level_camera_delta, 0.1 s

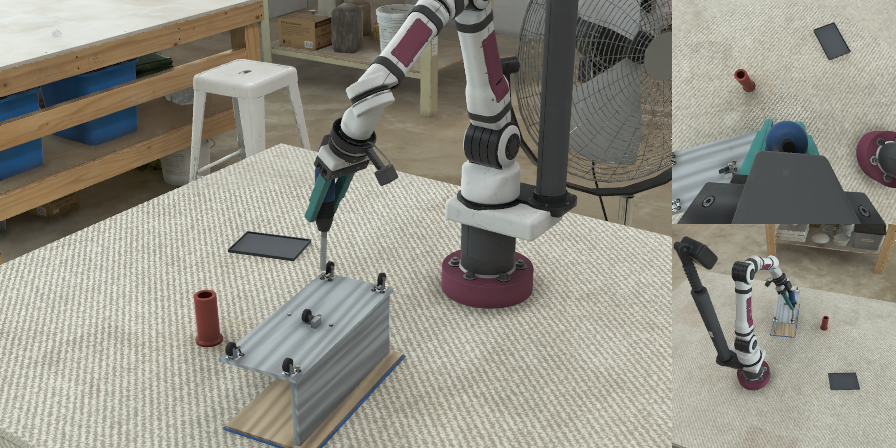R -44 639 1484, -33 88 33, 75 3 67, 33. Camera 887, -1 41 91, 100 3 0

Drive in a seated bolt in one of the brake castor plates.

R501505499501500501490
